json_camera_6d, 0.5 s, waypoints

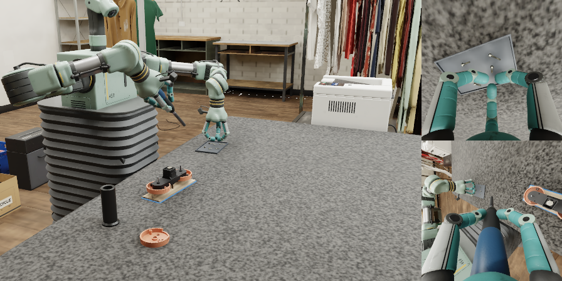R -142 -118 1352, 42 50 76, -56 80 -22, 22, tips 0 -19 146, 15 10 146, -18 11 146. L 25 0 1785, 0 95 30, 17 -30 94, 13, tips 0 15 133, 12 -7 133, -12 -7 133. Base. Camera 555, 0 -96 -30
{"right": {"position": [-0.142, -0.118, 1.352], "rotation": [0.719, 0.328, -0.613, -0.555, 0.801, -0.223], "gripper": 0.022, "thumb": [0.000, -0.019, 0.146], "index": [0.015, 0.010, 0.146], "middle": [-0.018, 0.011, 0.146]}, "left": {"position": [0.025, 0.000, 1.785], "rotation": [-0.986, -0.052, 0.161, 0.169, -0.298, 0.940], "gripper": 0.013, "thumb": [0.000, 0.015, 0.133], "index": [0.012, -0.007, 0.133], "middle": [-0.012, -0.007, 0.133]}, "base": [0.000, 0.000, 0.000]}

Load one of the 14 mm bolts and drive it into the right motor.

{"right": {"position": [-0.142, -0.119, 1.352], "rotation": [0.719, 0.327, -0.613, -0.555, 0.801, -0.223], "gripper": 0.008, "thumb": [0.000, 0.004, 0.133], "index": [-0.014, -0.007, 0.124], "middle": [0.013, -0.009, 0.122]}, "left": {"position": [0.025, 0.021, 1.792], "rotation": [-0.986, -0.052, 0.160, 0.168, -0.291, 0.942], "gripper": 0.013, "thumb": [0.000, 0.014, 0.132], "index": [0.012, -0.007, 0.133], "middle": [-0.012, -0.007, 0.133]}, "base": [0.000, 0.000, 0.000]}
